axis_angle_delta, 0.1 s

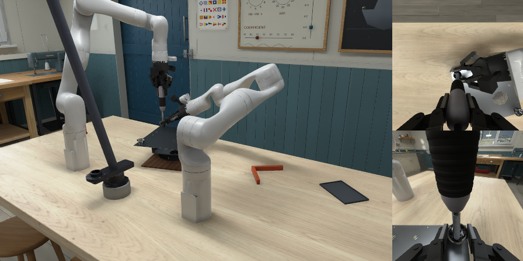R 461 167 140, -30 84 -46, 94 34 0, 34. L 454 176 290, 0 1 -100, 0 -100 -1, 31. Camera -679 -907 599, 75 58 -31, 61 -79 -2

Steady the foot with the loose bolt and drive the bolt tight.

right position: 0.0 0.0 0.4; rotation: 0.79 0.60 0.08 0.4; gripper: 2.4
left position: 0.0 0.0 -0.2; rotation: -0.56 -0.17 -0.81 0.3; gripper: 2.1
